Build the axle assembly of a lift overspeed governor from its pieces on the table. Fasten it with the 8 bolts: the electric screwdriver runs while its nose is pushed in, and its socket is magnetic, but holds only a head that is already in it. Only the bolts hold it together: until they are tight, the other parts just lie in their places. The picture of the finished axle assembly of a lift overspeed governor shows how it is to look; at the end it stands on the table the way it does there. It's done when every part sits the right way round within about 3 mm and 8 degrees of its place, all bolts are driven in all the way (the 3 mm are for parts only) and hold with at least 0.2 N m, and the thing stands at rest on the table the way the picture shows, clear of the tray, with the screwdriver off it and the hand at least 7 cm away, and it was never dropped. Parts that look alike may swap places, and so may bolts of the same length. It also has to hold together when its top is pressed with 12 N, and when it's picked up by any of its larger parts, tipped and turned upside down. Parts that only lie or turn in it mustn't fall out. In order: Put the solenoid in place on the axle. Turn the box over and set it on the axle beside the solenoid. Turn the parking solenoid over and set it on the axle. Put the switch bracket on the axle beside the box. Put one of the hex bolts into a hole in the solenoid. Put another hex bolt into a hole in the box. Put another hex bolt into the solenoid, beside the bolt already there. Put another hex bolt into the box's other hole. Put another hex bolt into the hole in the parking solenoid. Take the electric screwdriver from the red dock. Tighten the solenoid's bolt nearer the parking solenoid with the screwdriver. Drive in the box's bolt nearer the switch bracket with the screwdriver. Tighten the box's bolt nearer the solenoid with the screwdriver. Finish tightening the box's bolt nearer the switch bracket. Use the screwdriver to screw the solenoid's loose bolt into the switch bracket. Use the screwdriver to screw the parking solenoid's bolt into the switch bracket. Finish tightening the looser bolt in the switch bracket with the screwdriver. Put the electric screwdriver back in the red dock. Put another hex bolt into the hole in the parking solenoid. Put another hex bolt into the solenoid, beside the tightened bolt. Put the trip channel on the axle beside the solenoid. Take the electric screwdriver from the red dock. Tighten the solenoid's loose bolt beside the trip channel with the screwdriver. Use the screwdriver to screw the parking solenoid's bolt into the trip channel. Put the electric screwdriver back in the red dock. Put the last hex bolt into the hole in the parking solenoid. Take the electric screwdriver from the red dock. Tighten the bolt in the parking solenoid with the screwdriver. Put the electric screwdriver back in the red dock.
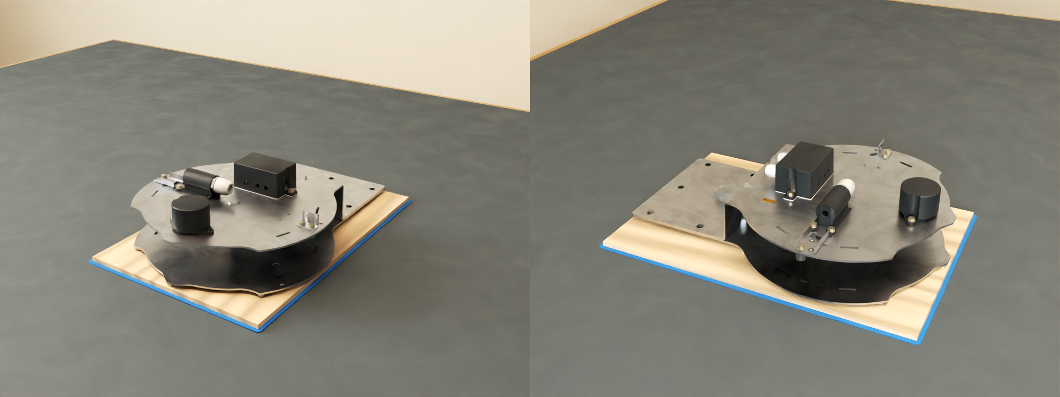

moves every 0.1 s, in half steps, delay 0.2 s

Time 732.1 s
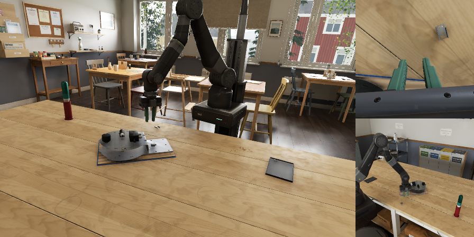C520 R471602520500600493587503550026e513461533

R530528541506476503500
R519528526503488501500
R510524513
R503518505
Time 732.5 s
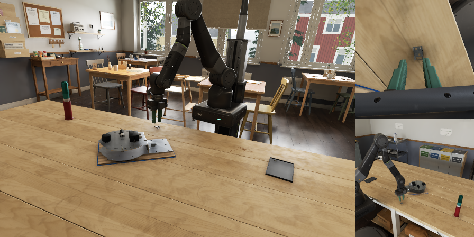C520 R478608531499600499572501569026e512462533

R503512501
hold
R503500501
hold
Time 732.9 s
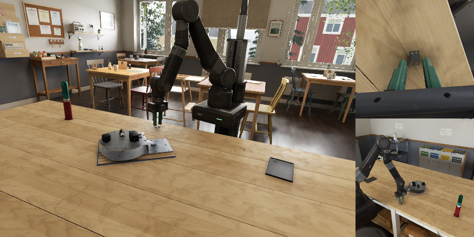C520 R479612531500600499571501570026e509465532

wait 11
R501502502501500502500
R499506503
R499512503502498499500
R498518501
R498516501
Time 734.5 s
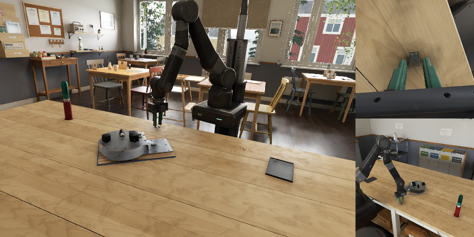C520 R479613532499600500571501570026e508466531

R501510502
hold
R503502501
hold
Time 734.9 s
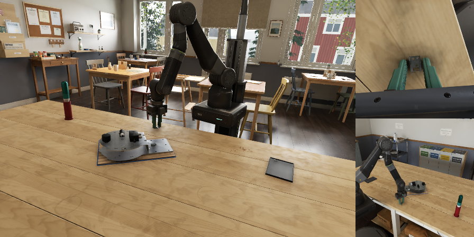C520 R478616532500600500571500571026e506469530

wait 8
R503500501
hold
R503498501
hold
R503498501498502501494
hold
R501498502500500500500
R501498502500498500494
R503500501500500500500
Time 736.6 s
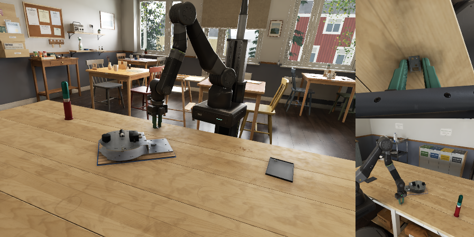C520 R478616532499600499572501570020e506468530

R503500501500500500494
hold
hold
hold
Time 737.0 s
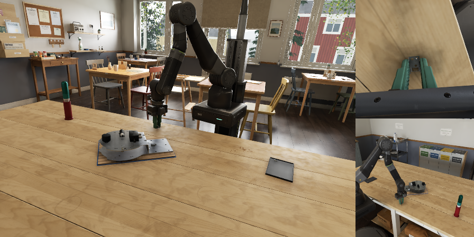C520 R478616532500600500571500570018e506468530

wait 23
R502498499
R502492499
R502486499
R498478497
R492468490500502500500
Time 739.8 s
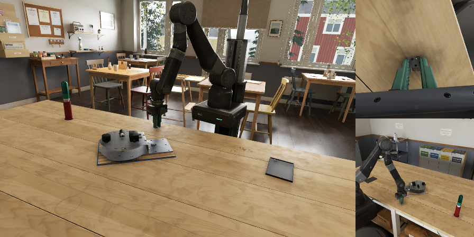C520 R478615532500600500571500570018e506468530

R483460477500506500500
R473456464500510500500
R462454448500516500500
R452456435501520502500
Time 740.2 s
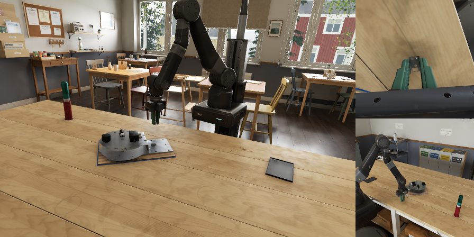C520 R475608528500600500573500568018e510464532

R445460425501522502500
R442464420500522500500
R439470419500522500500
R438474418500524500500
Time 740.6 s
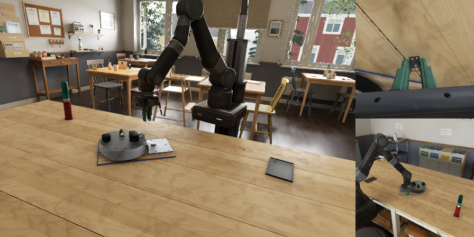C520 R464599514499600501583500556018e514463530

R440478417498524501500
R442484420498524501500
R448492428498522501500
R456500437500518500500
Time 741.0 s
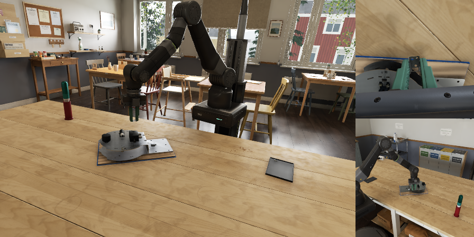C520 R451594496499600501591500541018e511468523

R467508452500512500500
R476514465498508501500
R488518482
R494518494
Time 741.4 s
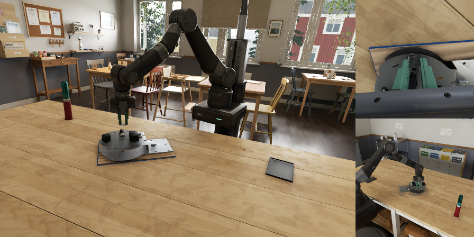C520 R442595484500600501595500530018e506477517

R499512498
R500506500
R503502501
hold
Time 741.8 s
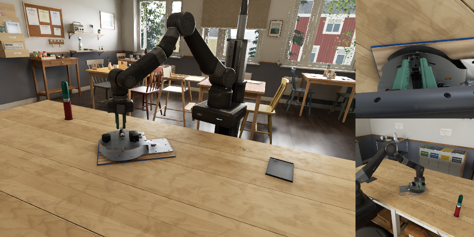C520 R440598482499600500596500529018e504480515

hold
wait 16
R503502501
R502508499501502502500
R503512498
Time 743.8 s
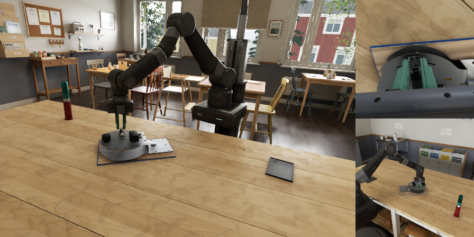C520 R440599482499600500596500529018e504481514

R503512498
R503510501
hold
R501500502
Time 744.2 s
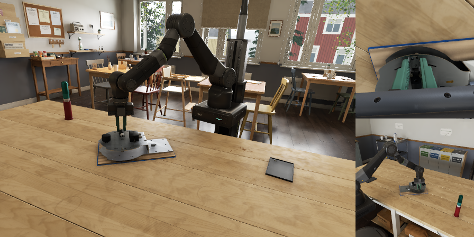C520 R440601481499600501596501528018e504482513

hold
hold
hold
hold
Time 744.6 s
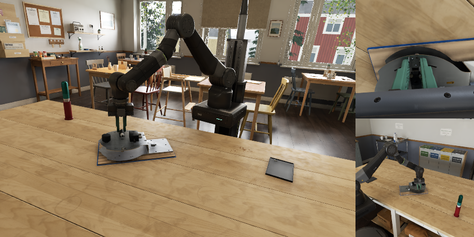C520 R440602481499600501596501528018e504482513

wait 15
R501500502503500501514
R501500502503500501508
hold
hold
hold
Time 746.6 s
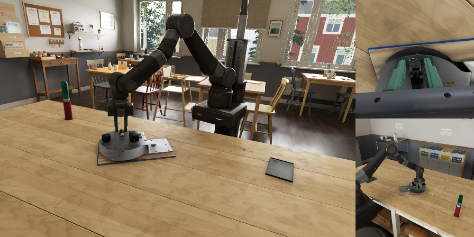C520 R440602482499600502596501528032e504483513

hold
hold
hold
hold
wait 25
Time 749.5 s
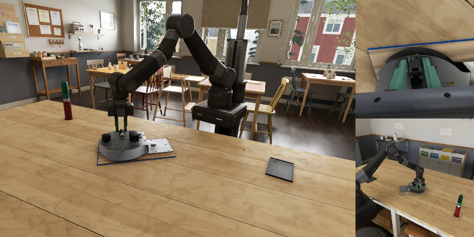C520 R440602482499600502596500528026e504483513

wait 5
R502498499
R502494499
R502484499
R503472501
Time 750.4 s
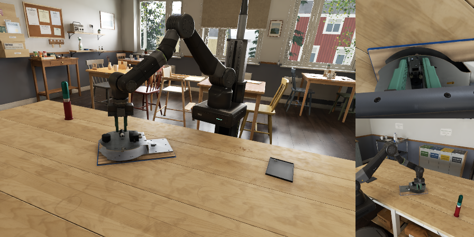C520 R440602481499600502596500528026e504483513

R504462503
R504456503
R501456502
R500458500
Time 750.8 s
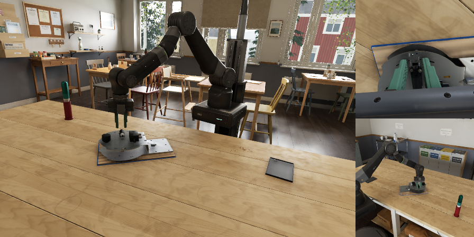C520 R440596482499600502596501528026e505480514

R502468499
R503476501
R503488501
hold
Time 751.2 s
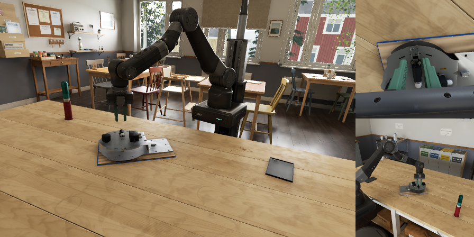C520 R440588481499600502596501528026e508476516

hold
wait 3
B501494500
B504483500
B506471500
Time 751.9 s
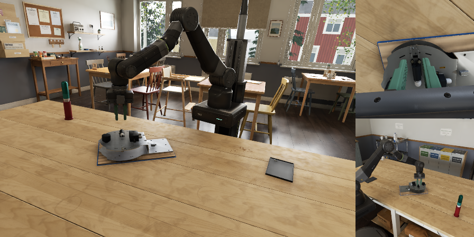C520 R440587481499600502596501528026e508475517

B509461500
B511452500
B512444500
B513439500
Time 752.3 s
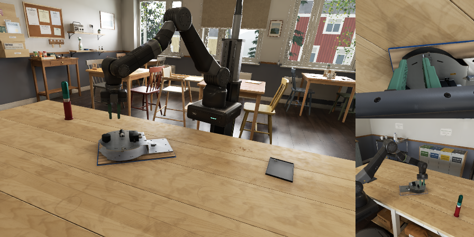C520 R430587485499600502596501528026e497475521

B514437500
B514436500
B513438500
B513442500
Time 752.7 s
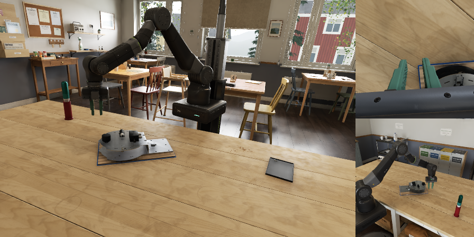C520 R405587495499600502596501528026e473475530

B512448500
B510456500
B507466500
B505477500
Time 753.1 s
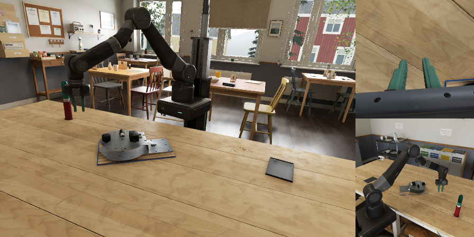C520 R381587505499600502596501528026e449475540

B502488500
hold
hold
hold
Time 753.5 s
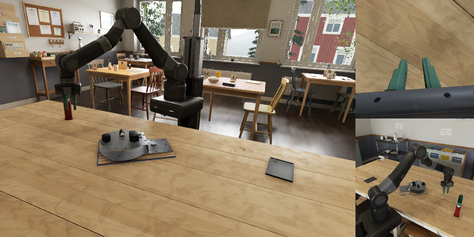C520 R371587509499600502596501528026e439475544

hold
hold
hold
hold
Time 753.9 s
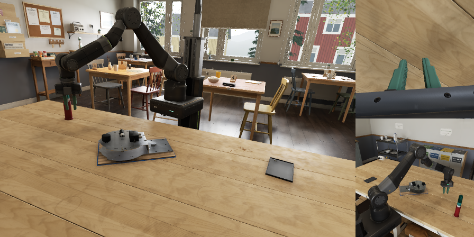C520 R371587509499600502596501528026e439475544

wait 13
R500492504
R496482509500502500508
R492470518500504500500
R486458528500504500516
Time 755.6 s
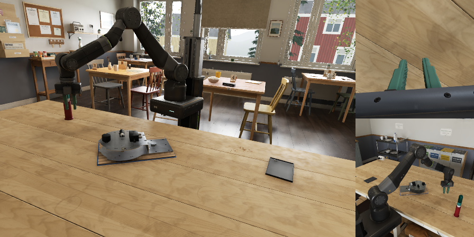C520 R371586509499600502596501528026e439475544

R477446538500506500500
R472436548500510500508
R467432555500512500500
R466432558500512500507
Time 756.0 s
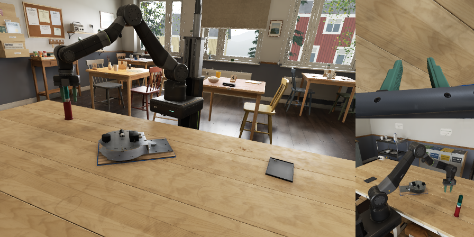C520 R367577516499600502597500524049e439471549

R462434560500514500500
R462438563500514500500
R459446566500514500500
R458452569500514500500
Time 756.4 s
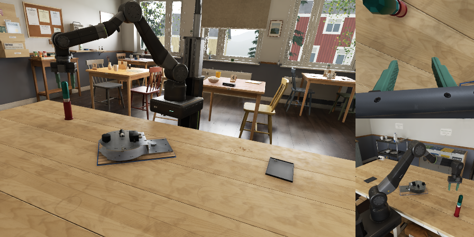C520 R359563529499600502599500514057e439467557

R463466564500514500500
R468480557500514500500
R474492544500510500500
R482498533500506500500
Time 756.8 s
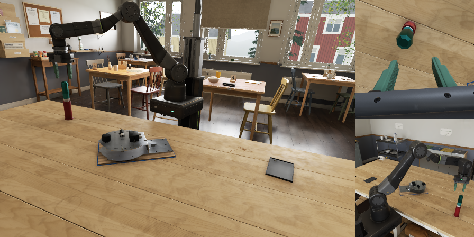C520 R350554543500600501600500503057e435466565

R491502521
R499506510
hold
R503500501
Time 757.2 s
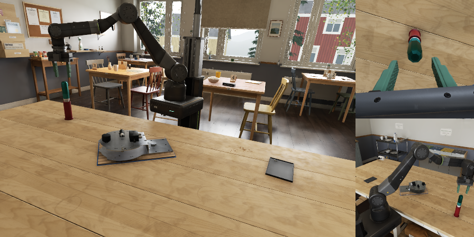C520 R346554549500600501600500499057e432468568

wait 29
R503498501500500500490
R503504501
R502510499
R502522499501500502500
